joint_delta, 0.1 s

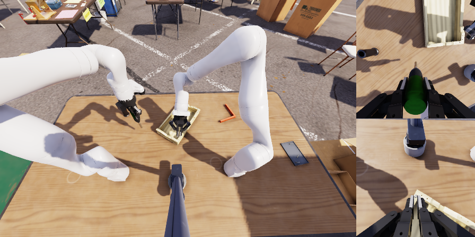R joints 24 40 -20 101 -15 63 -37, 254 -21 882, -55 9 -83, 8 100 5, 6. L joints -31 -2 -55 116 -2 65 18, 301 213 1027, 1 1 -100, -65 -76 -1, 32. Camera -90 -2 1573, 54 -2 -84, -3 -100 0

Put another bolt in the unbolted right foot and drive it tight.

R503511501500501489503494 L500499500499499502501468
